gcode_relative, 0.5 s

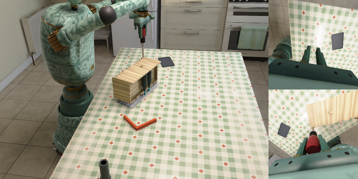R 496 41 1092, 0 1 -100, -40 -92 0, 36. L 397 375 1013, 0 0 -100, 100 -9 0, 20. Base. Camera 793 -1544 1723, -19 82 -54, 98 20 -4

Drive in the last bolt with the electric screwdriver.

T1 G91 G1 X0.0 Y0.0 Z0.0 A0.0 B0.0 C0.0 S26.1
